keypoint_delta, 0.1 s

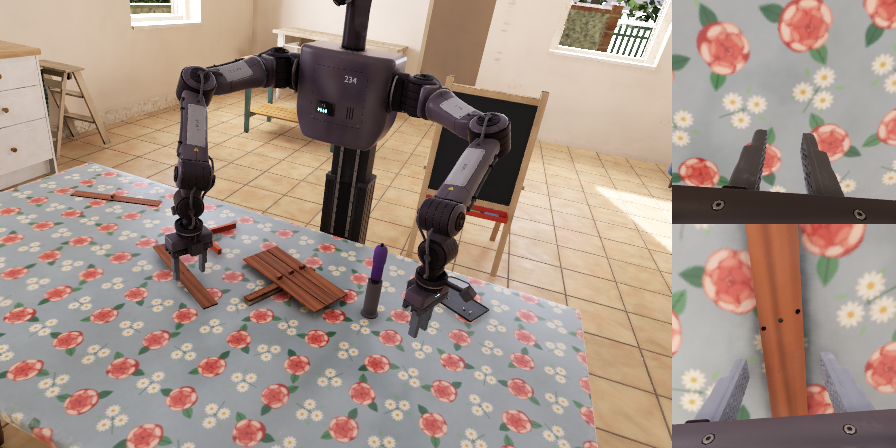R -311 737 1046, -3 100 4, 75 0 67, 62. L 270 679 828, 0 100 0, -69 0 -72, 30. Base. Camera 781, 5 46 88, 99 -12 0

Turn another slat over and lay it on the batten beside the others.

R508521494495499503495501503 L500500500500501499501501499
